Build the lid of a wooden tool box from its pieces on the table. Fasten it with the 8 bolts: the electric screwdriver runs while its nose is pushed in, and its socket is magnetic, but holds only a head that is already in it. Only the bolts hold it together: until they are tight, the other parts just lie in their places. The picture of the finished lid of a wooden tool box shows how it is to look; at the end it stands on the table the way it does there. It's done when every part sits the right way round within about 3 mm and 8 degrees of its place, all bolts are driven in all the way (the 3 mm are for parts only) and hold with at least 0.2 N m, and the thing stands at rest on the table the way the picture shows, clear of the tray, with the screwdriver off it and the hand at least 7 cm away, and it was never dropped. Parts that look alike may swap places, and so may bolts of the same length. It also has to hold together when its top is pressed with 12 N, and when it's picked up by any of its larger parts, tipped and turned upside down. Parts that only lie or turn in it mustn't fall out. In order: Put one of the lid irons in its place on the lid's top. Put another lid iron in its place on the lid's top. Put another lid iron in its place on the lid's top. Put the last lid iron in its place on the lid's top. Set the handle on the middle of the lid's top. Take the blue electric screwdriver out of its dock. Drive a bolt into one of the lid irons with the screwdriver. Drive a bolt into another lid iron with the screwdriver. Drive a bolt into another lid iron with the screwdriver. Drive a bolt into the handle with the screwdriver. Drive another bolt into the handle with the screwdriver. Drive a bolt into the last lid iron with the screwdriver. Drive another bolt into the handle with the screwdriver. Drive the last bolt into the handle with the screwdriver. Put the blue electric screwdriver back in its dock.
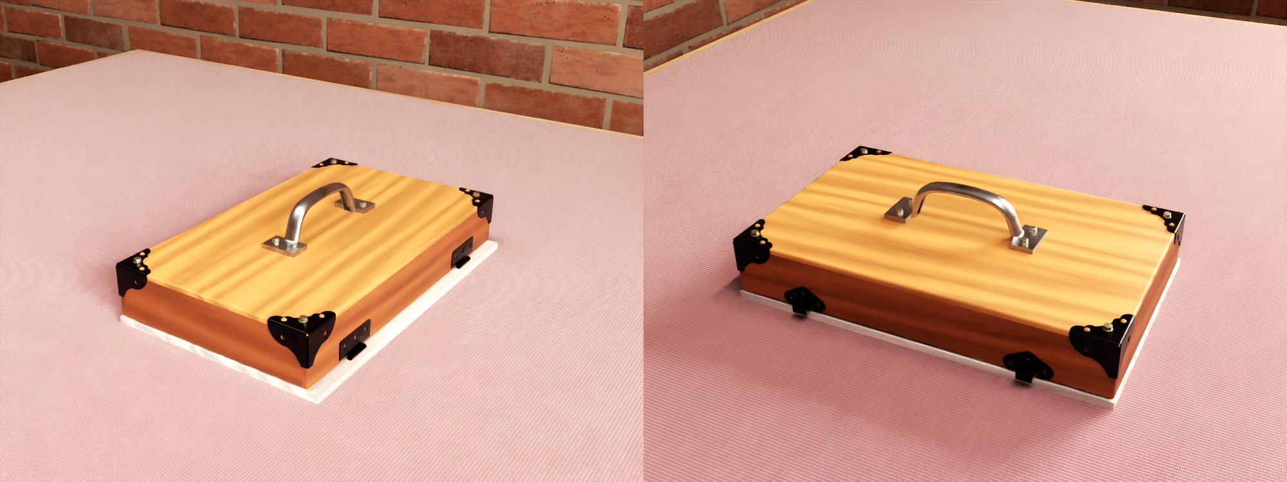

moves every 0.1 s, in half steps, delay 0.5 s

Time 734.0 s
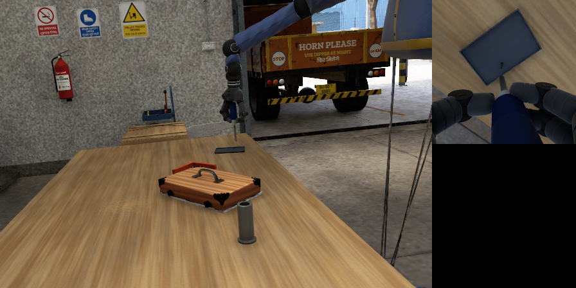C513 R516583714495600505427493569016t500480657i515515659m485522659e613449738

hold
hold
hold
hold
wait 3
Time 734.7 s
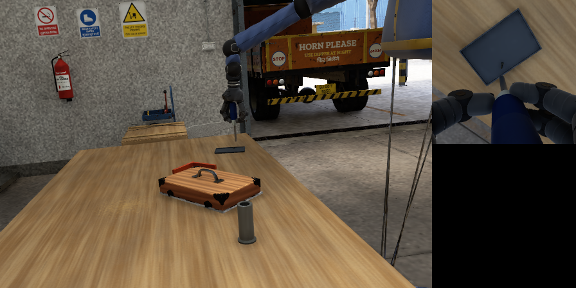C513 R516583714495600505427493568016t500480657i515515659m485522659e613449738

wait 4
R501494498
R499498494
R493506489
R488514484e477510489
R485518481
R485516481
R489512486500500502500
R496508493
R503504497
R503500497
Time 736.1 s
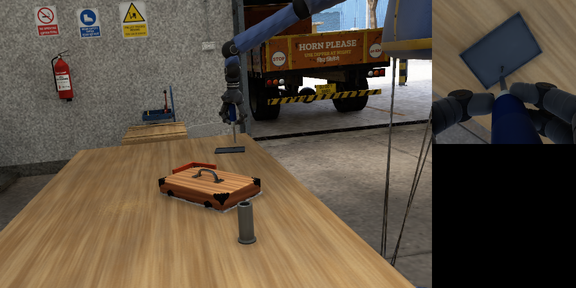C513 R515586713495600505427493568016t500480657i515515659m485522659e611450736

hold
R497498495
R491498490
R487496487
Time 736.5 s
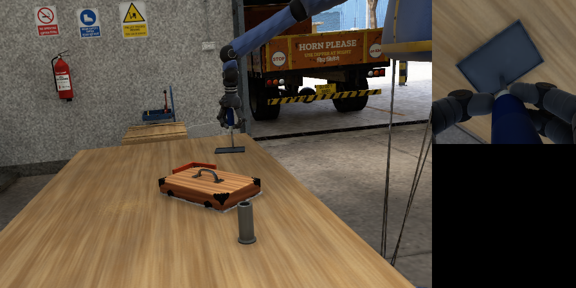C513 R512590710495600505427493569016t500480657i515515659m485522659e608452735

R484496485
R482496484
R482496484
R481496482
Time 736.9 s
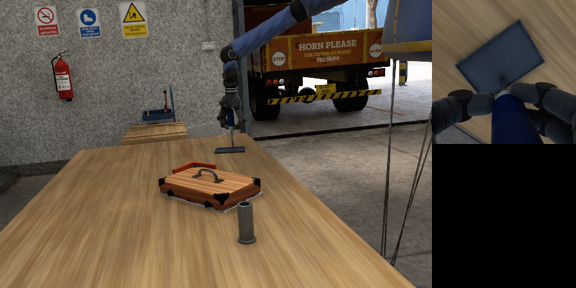C513 R512590710495600505427493568016t500480657i515515659m485522659e607452734

R479496482e473502482
R484496485
R489496490
R496494493
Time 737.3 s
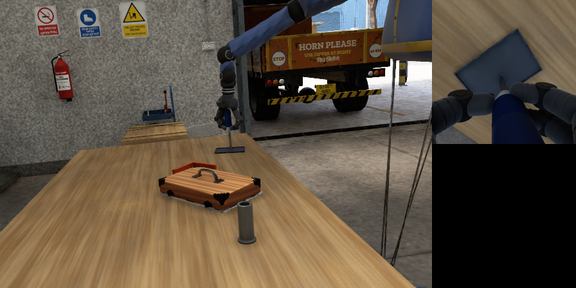C513 R508590707495600505427493568016t500480657i515515659m485522659e604453732

R499490496
R505486503
R515482511
R520482514
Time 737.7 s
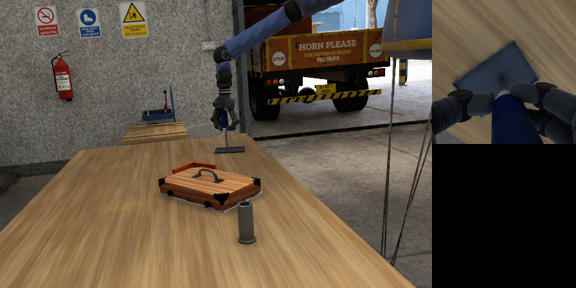C513 R504590704495600505427493568016t500480657i515515659m485522659e599453729

R520486516
R515490511
hold
hold
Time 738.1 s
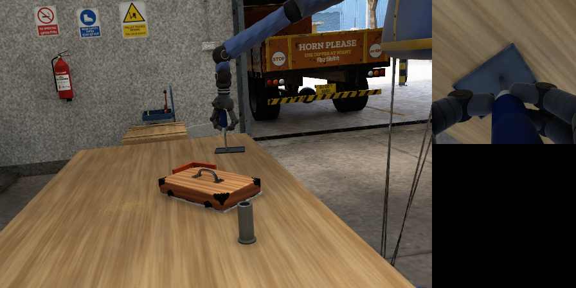C513 R503590704495600505427493568016t500480657i515515659m485522659e600453729

hold
hold
hold
hold
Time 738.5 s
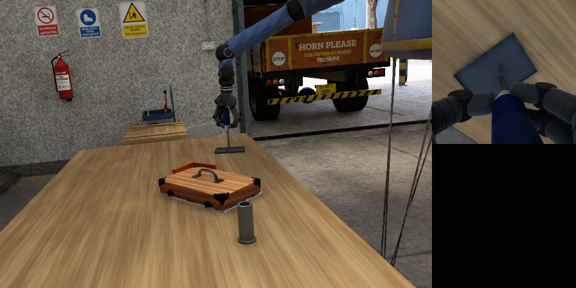C513 R507588708495600505427493568016t500480657i515515659m485522659e604452732

hold
hold
hold
hold
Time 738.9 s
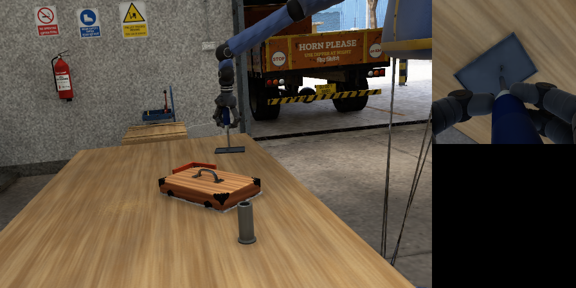C513 R507588707495600505427493568016t500480657i515515659m485522659e604452732

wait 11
R501496487
R499498478
R498502472
R498504474
R498506484
R497506495
R494504501
R491498504
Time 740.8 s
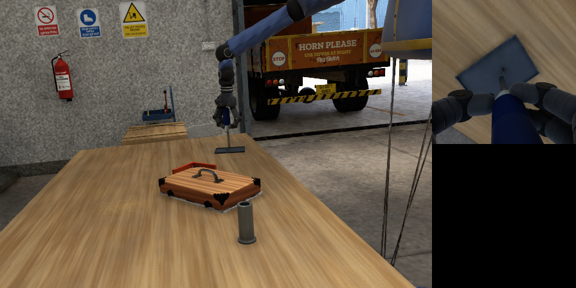C513 R507588705495600505427493568016t500480657i515515659m485522659e603452732

R489494507
R490494509
R494494508e488498493
R496494511
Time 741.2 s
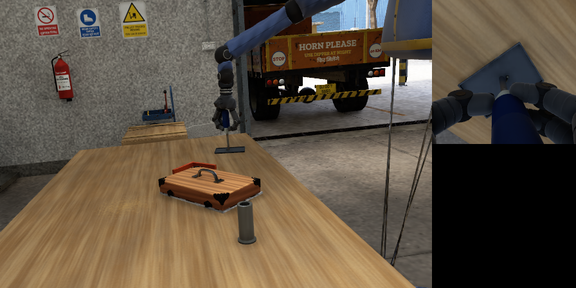C513 R506590702495600505427493568016t500480657i515515659m485522659e601454730

R497494513
R501496514
R503494514
R507494513
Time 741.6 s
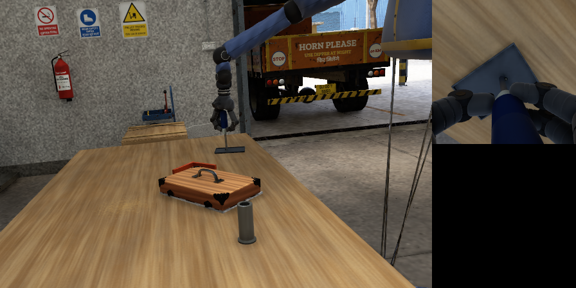C513 R503591704495600505427493569016t500480657i515515659m485522659e599454729

R509494512
R512494509
R514494507
R516494507
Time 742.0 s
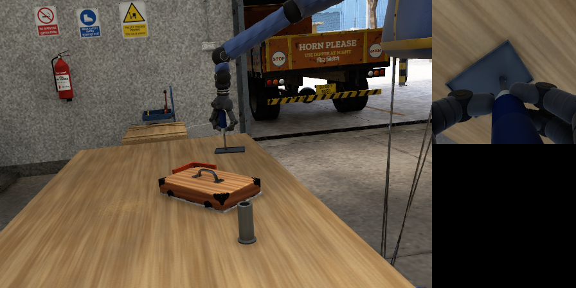C513 R502591707495600505427493568016t500480657i515515659m485522659e599454729

R517494504
R516494500
R514494499
R512494497
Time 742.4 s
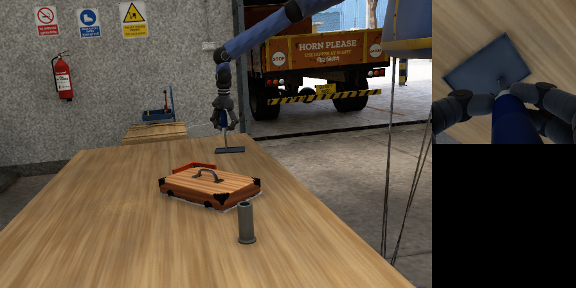C513 R504591710495600505427493568016t500480657i515515659m485522659e601453730

R510492498
R508486498
R508482500
R513480501
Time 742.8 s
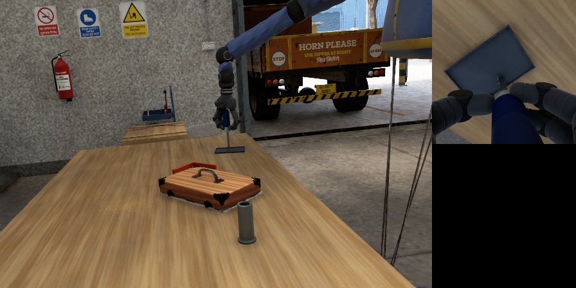C513 R507591711495600505427493568016t500480657i515515659m485522659e604453732

R519484502
R521486501
R514490499
hold
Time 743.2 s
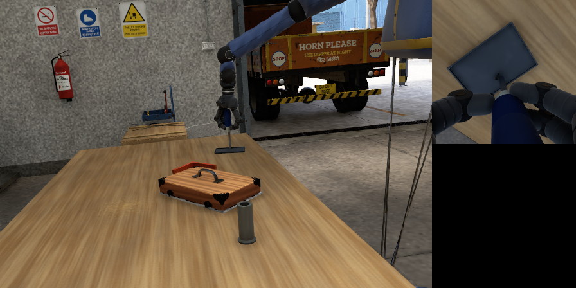C513 R509590711495600505427493568016t500480657i515515659m485522659e606453733

hold
hold
hold
hold
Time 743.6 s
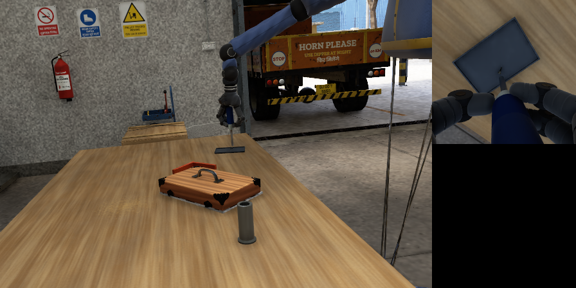C513 R512588712495600505427493568016t500480657i515515659m485522659e609451735

hold
hold
hold
hold
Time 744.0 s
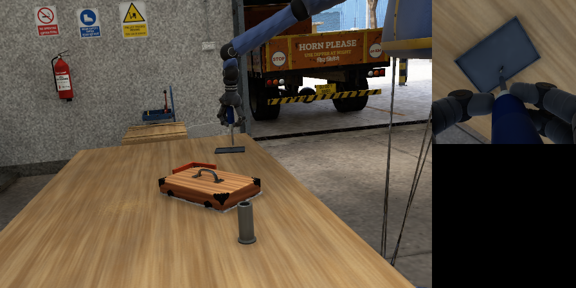C513 R512588712495600505427493568016t500480657i515515659m485522659e609451735

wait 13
R500496492e488500494
R498498482
R496500472
R495502470
R497506478
R500508490
R503504503
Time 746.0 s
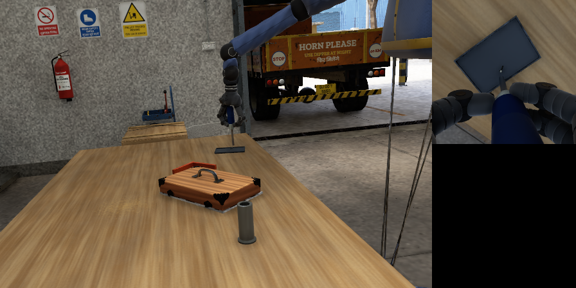C513 R512588712495600505427493568016t500480657i515515659m485522659e609451735

R502498510
R501496512
R500496508
R501490506
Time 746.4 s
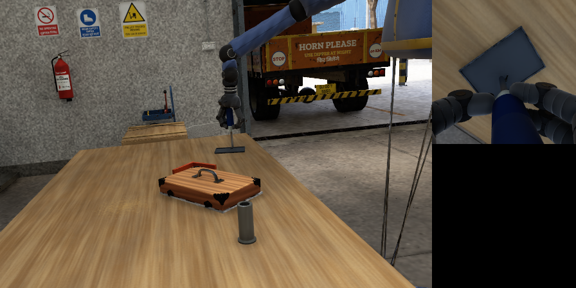C513 R511589707495600505427493568016t500480657i515515659m485522659e606452734

R502486501
R505482503
R506480509
R506482515
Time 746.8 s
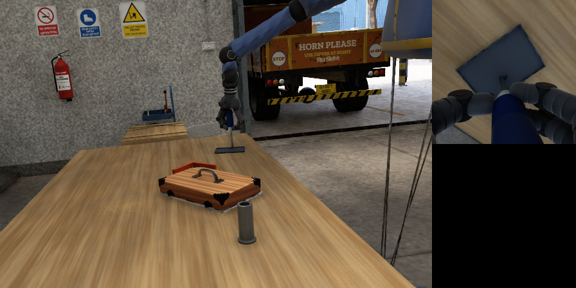C513 R511591709495600505427493568016t500480657i515515659m485522659e606453733

R504488516e498494500
R502492510
hold
hold
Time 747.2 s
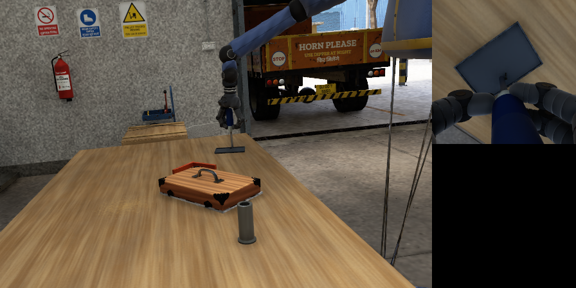C513 R511589710495600505427493568016t500480657i515515659m485522659e607452734

hold
hold
hold
hold
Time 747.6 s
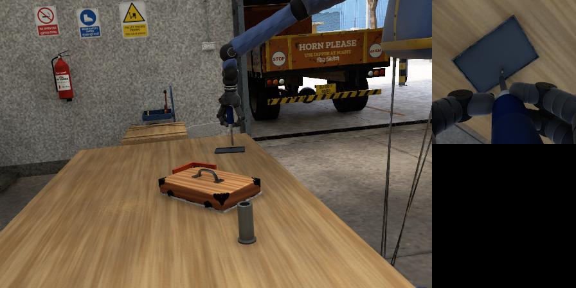C513 R512588713495600505427493568016t500480657i515515659m485522659e608450735

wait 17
R501494496
R494498491
R489502488i500494496
R491504488
R496504491
R499502496
R501500498
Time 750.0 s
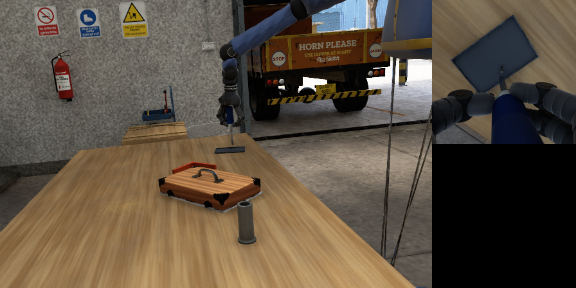C513 R511588713495600505427493568016t500480657i515515659m485522659e608450735

R501496498
R497494495
R491494490
R486494485
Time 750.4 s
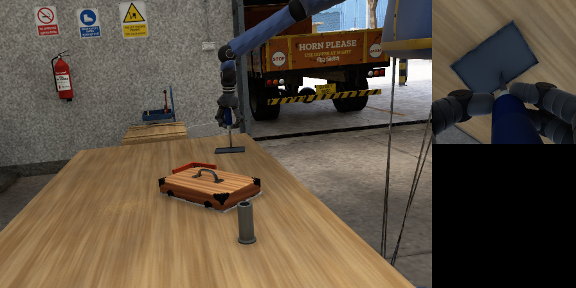C513 R509590712495600505427493568016t500480657i515515659m485522659e606452733

R484494483
R481494482
R483496481
R484494483
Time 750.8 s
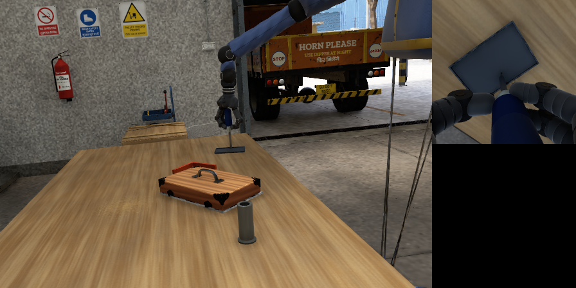C513 R509590711495600505427493568016t500480657i515515659m485522659e605452733

R484494483
R481494482
R483496481
R484494483e474502484
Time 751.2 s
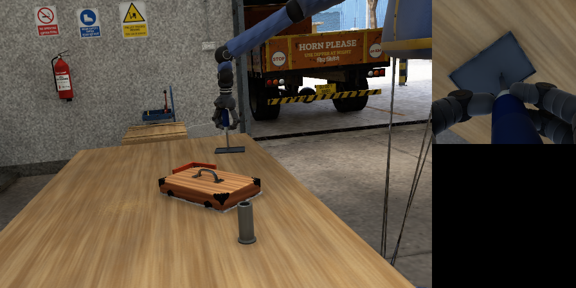C513 R505590708495600505427493568016t500480657i515515659m485522659e602453731

R484494483
R481494482
R481492482
R482492484
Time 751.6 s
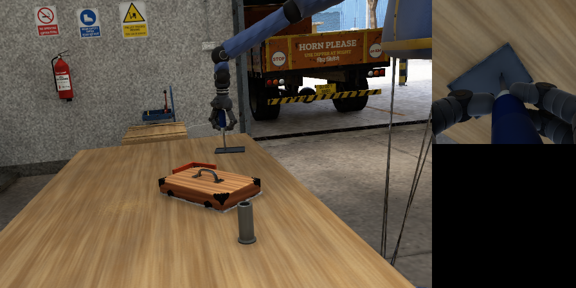C513 R501590705495600505427493568016t500480657i515515659m485522659e598454728

R484494483
R484496483
R486494485
R489494488
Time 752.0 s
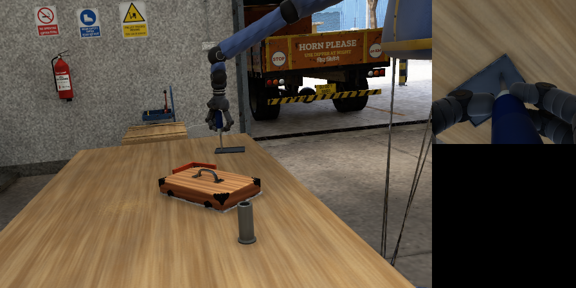C513 R497590702495600505427493568016t500480657i515515659m485522659e594454726

R494492491
R501490496
R504484501
R510482506
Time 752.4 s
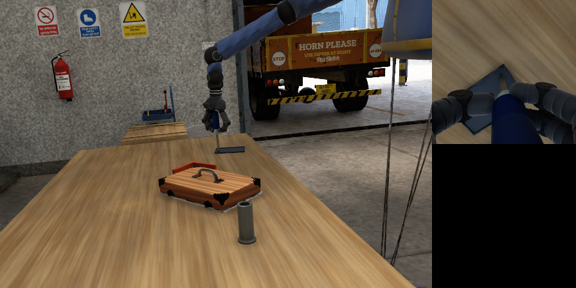C513 R493590699495600505427493568016t500480657i515515659m485522659e590455723

R512482507
R514488509
hold
hold
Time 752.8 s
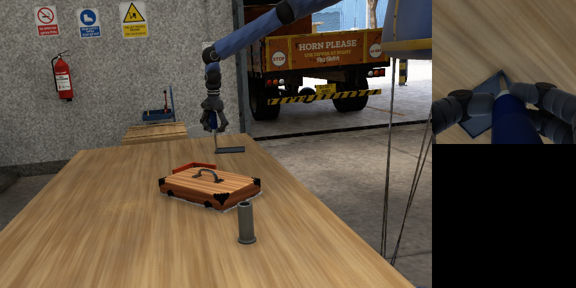C513 R491590697495600505427493568016t500480657i515515659m485522659e589455722

hold
R501494498
hold
Ri500495497
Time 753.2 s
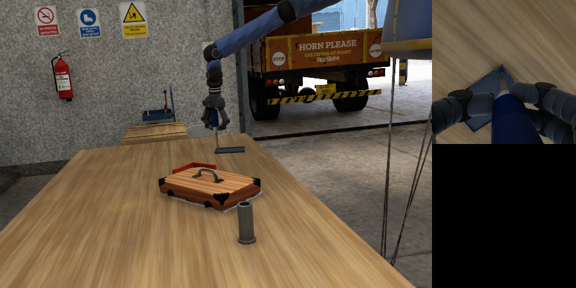C513 R493587699495600505427493568016t500480657i515515659m485522659e591454724

hold
hold
hold
hold
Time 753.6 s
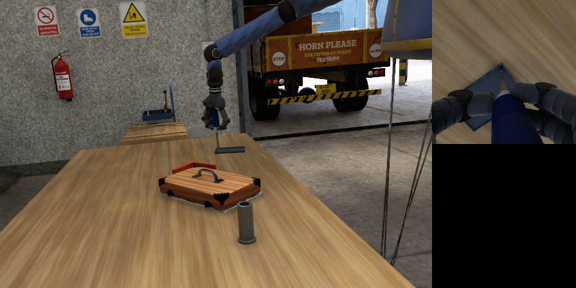C513 R493587699495600505427493568016t500480657i515515659m485522659e591454724

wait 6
R504494501499500502500
R507494504493498506500
R515496511486496511500e546502530
R519496518480496519500
R525498529471494525500
R530502534466492529500
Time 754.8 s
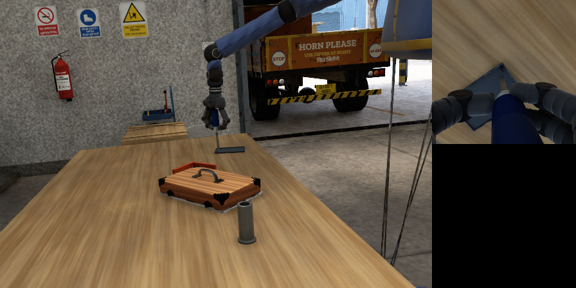C513 R493587699495600505427493568016t500480657i515515659m485522659e591454724

R531506536464492533500
R528508533464492533500
R528512531464492533500e582526526
R525516529463492535500
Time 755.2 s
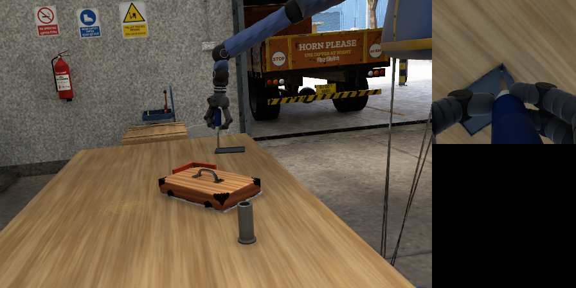C513 R496588702485599493426493567016t500480657i515515659m485522659e601454730

R523518530463494535500
R525522529465494535500
R522526526467494534500
R521528522468496532500
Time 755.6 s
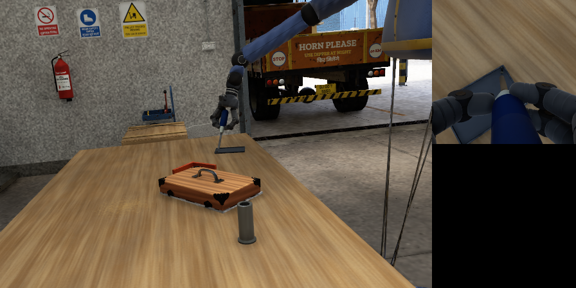C513 R501590709466588467424494564016t500480657i515515659m485522659e624457741

R516524517477496526500
R512520509484498520500
R507514503491500512500
R506508501
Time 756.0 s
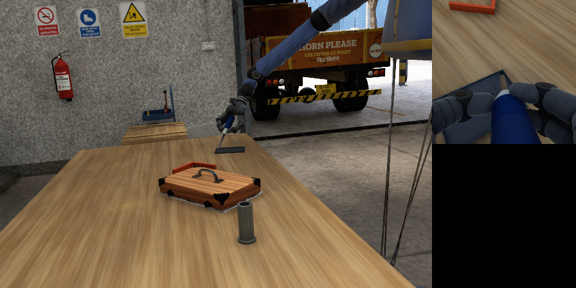C513 R505595715450567445422492562016t500480657i515515658m485522659e636465743

R502500500499500502500
hold
hold
hold
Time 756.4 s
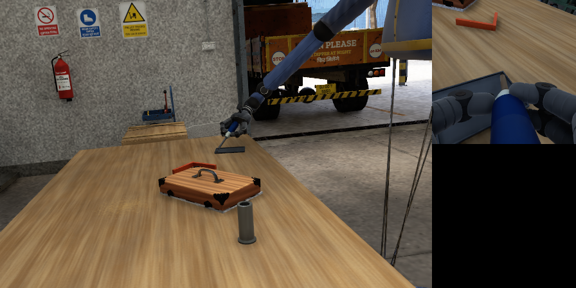C513 R507600718442548434422489561016t500480657i515515658m485522659e640478740

hold
hold
hold
hold
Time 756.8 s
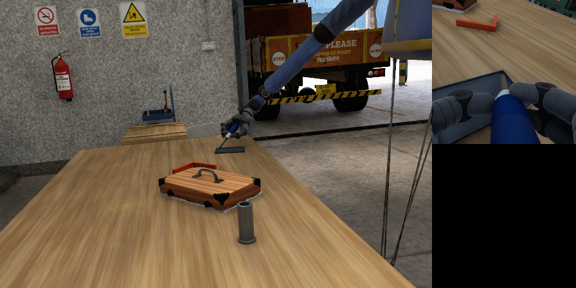C513 R507601718441546433422489561016t500480657i515515658m485522659e640481739

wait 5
R501496496
R501498494i500496498
R498500492
R498500492
R498500492
R499500494
R499498494
R501498494
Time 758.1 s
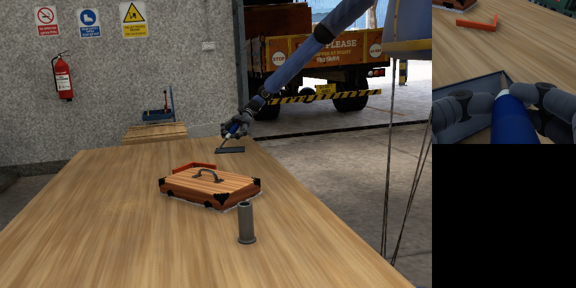C513 R507602717441546433422489561016t500480657i515515658m485522659e640481739

R501496494
R499496494
hold
R499496496
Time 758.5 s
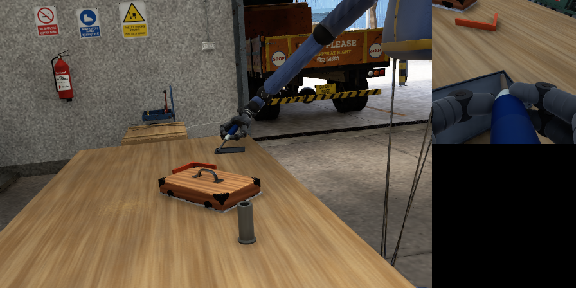C513 R506603716441546433422489561016t500480657i515515658m485522659e639482738

hold
R499496496
hold
hold
